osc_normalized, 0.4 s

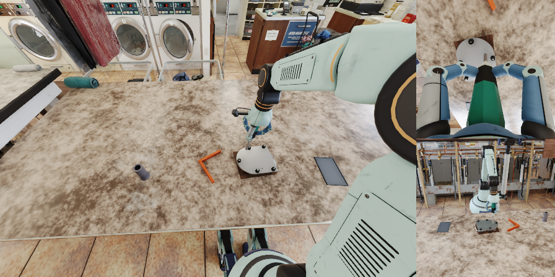R 431 5 183, -1 2 -100, 82 -57 -2, 29, tips 0 -23 132, 19 10 132, -20 12 132. Base. Camera 58 207 639, 62 -3 -79, -4 -100 0

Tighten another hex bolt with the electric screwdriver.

[0.053, -0.046, 0.011, 0.015, -0.005, 0.382, 0.81, 0.000, 0.000, 0.000, 0.000, 0.000, 0.000, 0.000, 0.000, 0.000, 0.000, 0.000, 0.000]
